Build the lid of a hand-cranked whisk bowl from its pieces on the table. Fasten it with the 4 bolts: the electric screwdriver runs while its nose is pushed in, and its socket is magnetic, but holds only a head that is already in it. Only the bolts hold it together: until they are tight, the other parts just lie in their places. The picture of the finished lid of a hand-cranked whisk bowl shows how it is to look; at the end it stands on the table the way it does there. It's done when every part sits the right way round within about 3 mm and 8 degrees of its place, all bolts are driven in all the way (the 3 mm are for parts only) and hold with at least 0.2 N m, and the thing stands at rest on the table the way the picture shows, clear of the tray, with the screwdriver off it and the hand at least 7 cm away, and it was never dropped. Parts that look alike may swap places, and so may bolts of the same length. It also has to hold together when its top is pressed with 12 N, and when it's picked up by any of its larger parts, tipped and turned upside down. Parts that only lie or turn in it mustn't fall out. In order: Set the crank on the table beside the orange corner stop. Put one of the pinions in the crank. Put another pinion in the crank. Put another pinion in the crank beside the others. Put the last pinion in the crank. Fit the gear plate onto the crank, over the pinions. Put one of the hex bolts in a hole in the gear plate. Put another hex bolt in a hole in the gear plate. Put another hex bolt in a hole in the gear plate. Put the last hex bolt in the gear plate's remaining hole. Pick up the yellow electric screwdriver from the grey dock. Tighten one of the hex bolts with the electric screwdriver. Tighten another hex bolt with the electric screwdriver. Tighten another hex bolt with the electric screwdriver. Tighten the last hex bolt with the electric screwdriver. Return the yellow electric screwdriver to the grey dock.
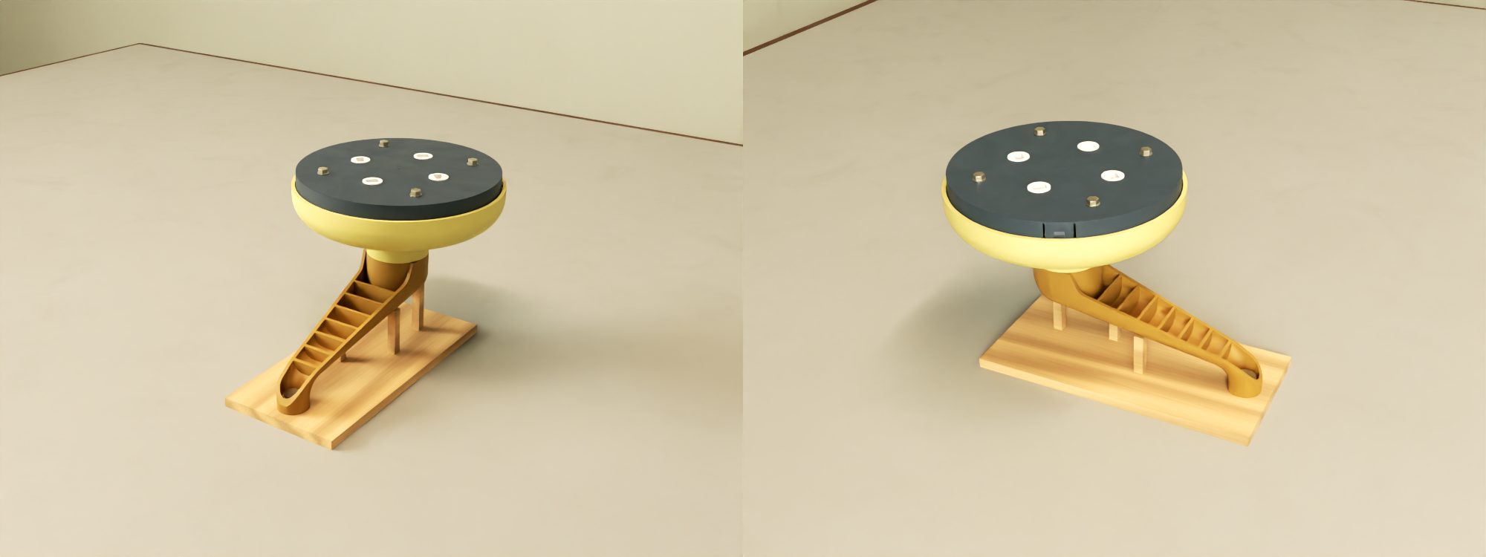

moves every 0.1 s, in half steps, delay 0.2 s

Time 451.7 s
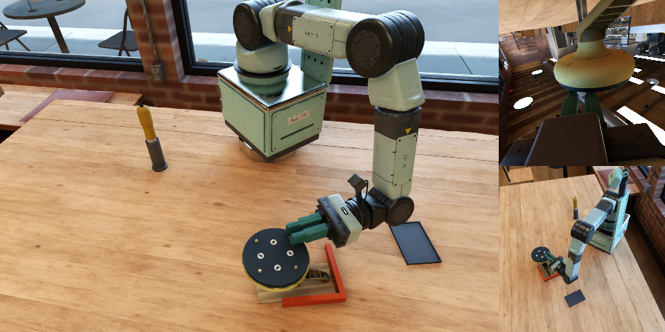C542 R515630344406498466534506406013e558555390

hold
hold
hold
hold
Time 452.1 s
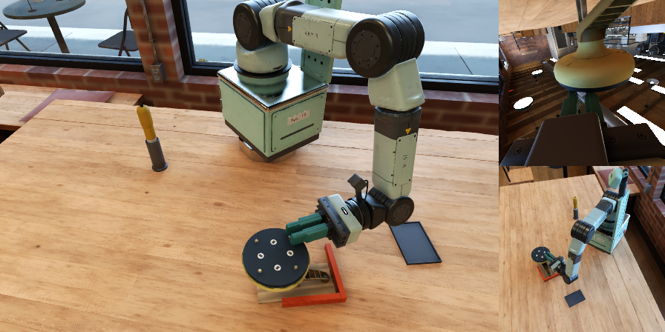C542 R515630344406498466534506406013e558555390

hold
hold
hold
hold
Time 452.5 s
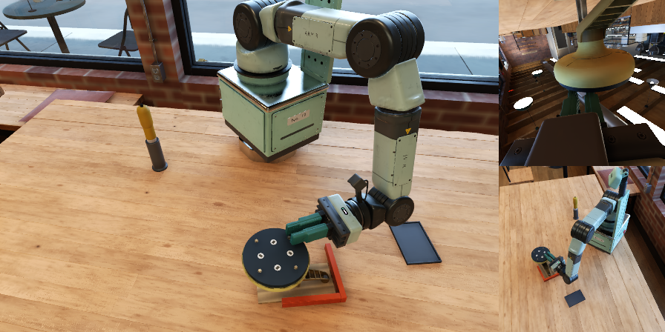C542 R515630344406498466534506406013e558555390

hold
hold
hold
hold
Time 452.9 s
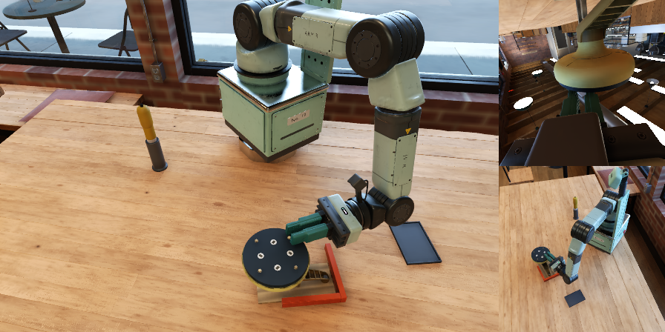C542 R515630344406498466534506406013e558555390

hold
hold
hold
hold
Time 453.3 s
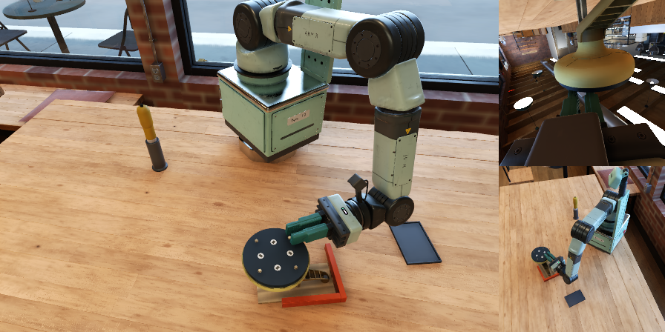C542 R515630344406498466534506406013e558555390

hold
hold
hold
hold
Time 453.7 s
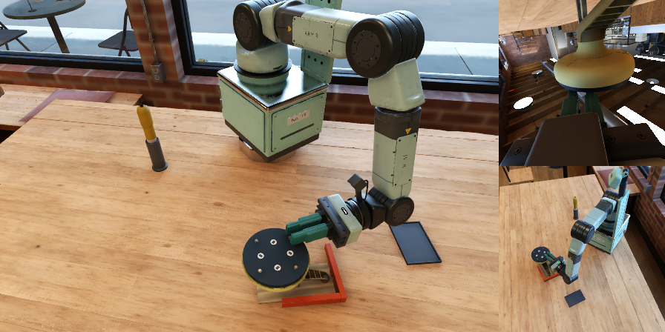C542 R515630344406498466534506406013e558555390

hold
hold
hold
hold
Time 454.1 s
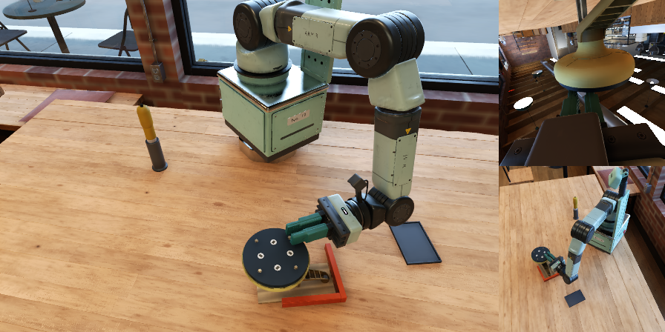C542 R515630344406498466534506406013e558555390

hold
hold
hold
hold
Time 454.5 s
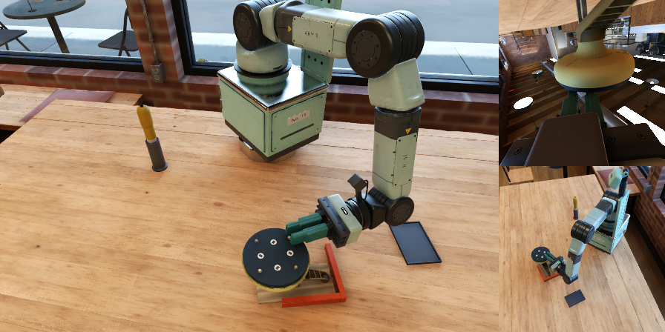C542 R515630344406498466534506406013e558555390

hold
hold
hold
hold
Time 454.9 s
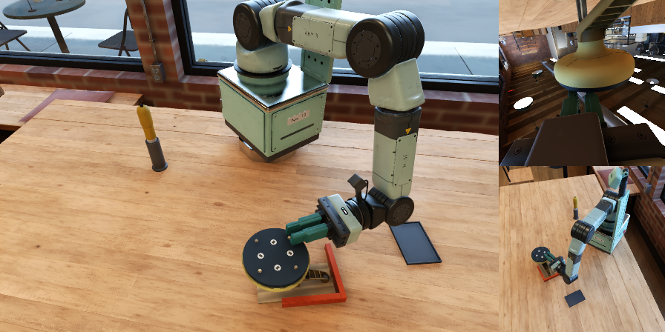C542 R515630344406498466534506406013e558555390

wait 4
R503498501
R505494502
R504486505500502500500
R502482510501504497500
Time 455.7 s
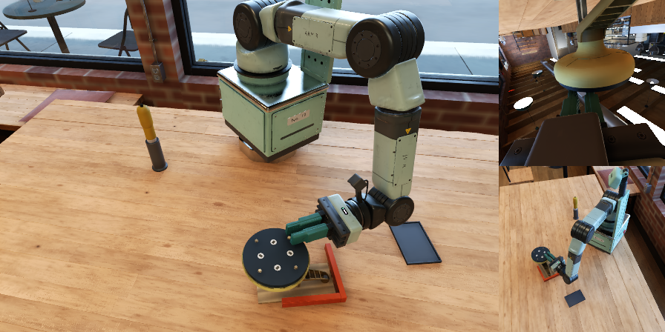C542 R515630344406498466534506406013e558555390

R497478519502508495540
R491474528502514490540
R481472537503522488540
R472474545503528483540
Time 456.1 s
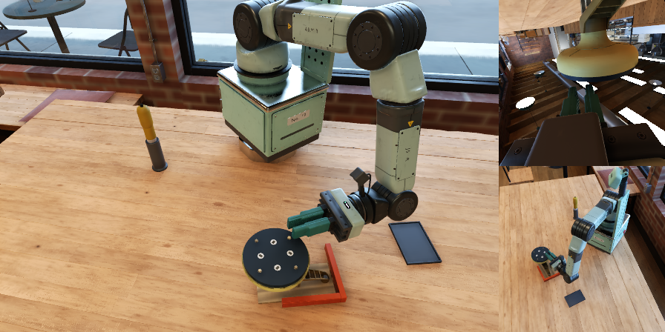C542 R516627345405499468532506405013e557551391

R466478550503530481533
R462482552502532479500
R459484551501534478500
R454484549499534478500
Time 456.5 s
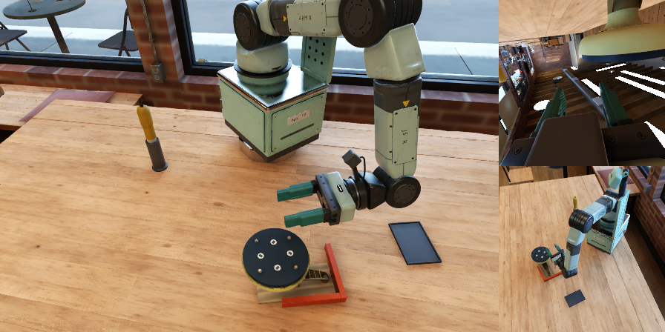C542 R511621355402511486515505401062e551540390

R449482547499534478500
R450484544499534478500
R450486540497534479500
R445488538495534478500
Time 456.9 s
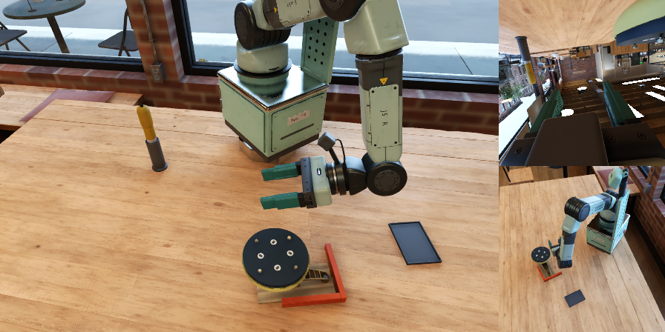C542 R502617365404526509492505400066e540528390

R444488536493532479500
R447488537494532481500
R447486539492534482500
R449484538491534480500
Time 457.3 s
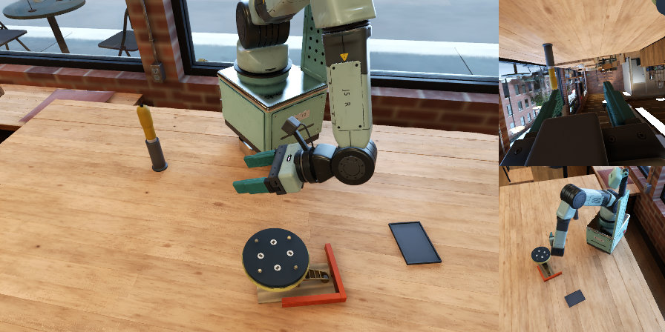C542 R491615373413541529470504405066e527518391

R450484540489532481500
R453484541487532482500
R453484543488532483500
R453484543486532484500
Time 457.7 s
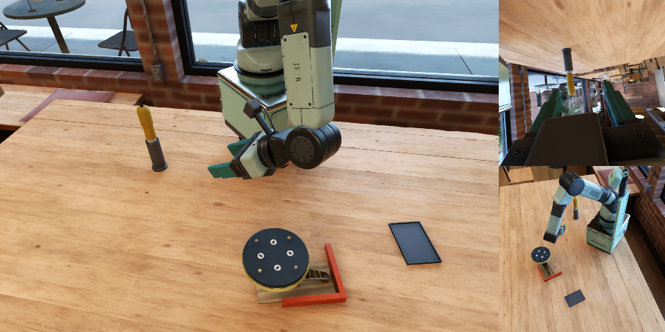C542 R480612382429554545449504414066e514509395

R453484543486532484500
R456484544485532485500
R456484544483534486500
R460484542483532486500
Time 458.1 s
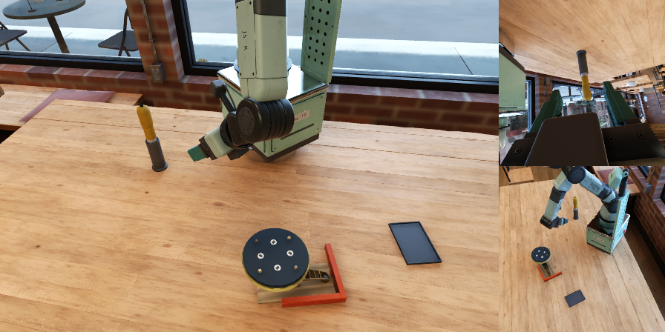C542 R471609391447566553431503428066e502501403

R460484542484532488500
R461484544482532488500
R464486542481532491500
R464486542481532491500
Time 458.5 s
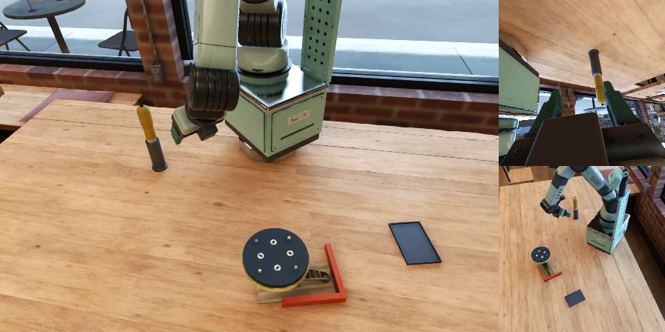C542 R462606400467577554416503446066e493493414

R464486542481532491500
R465484544480534494500
R467484543480532496500
R469484544479532496500
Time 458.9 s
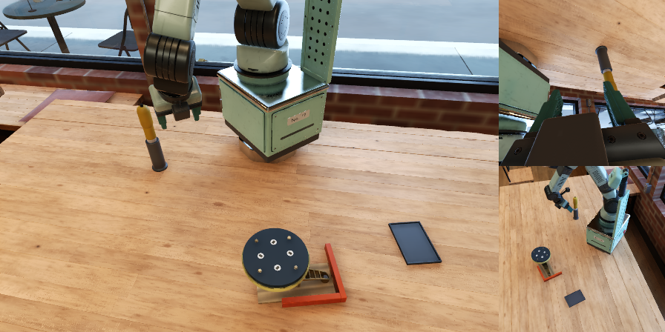C542 R455603409485586548406502466066e487488425

R467484543477532497500
R466488542479532498500
R461492540480532500500
R455498538478532501500
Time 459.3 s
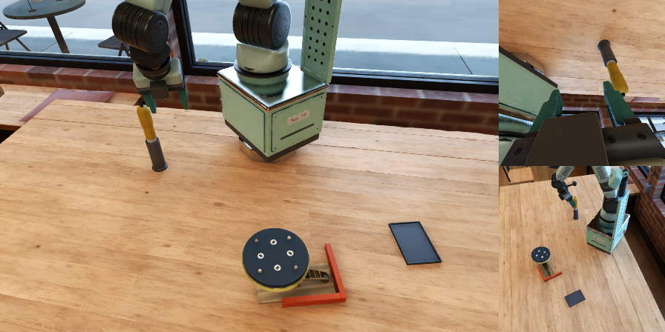C542 R449600417496592538401502486066e486483437

R450502535477532504500
R449504534479532503500
R449506532480532505500
R448508530481530506500
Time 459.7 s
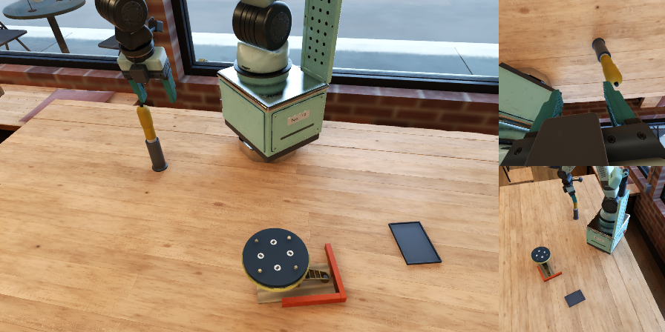C542 R439599426503598521401501512066e484482444

R453514528481528506500
R460520522485524505500
R469524518489518505500
R477526512494512505500
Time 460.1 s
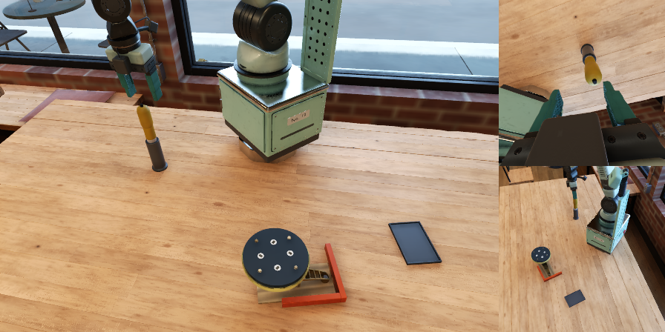C542 R429601432503600506406501533066e479482448

R487522506
R495520502498502501500
R500514500
hold
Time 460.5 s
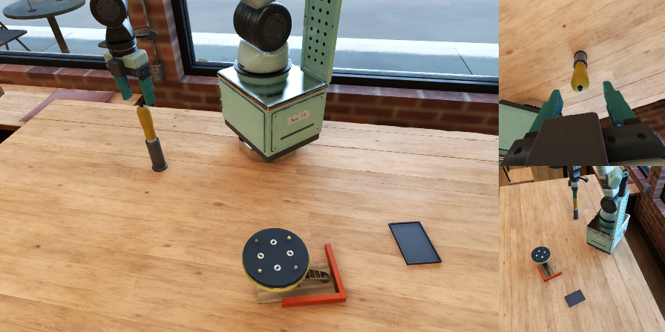C542 R424606435501600501409500542066e474484448

hold
hold
hold
hold
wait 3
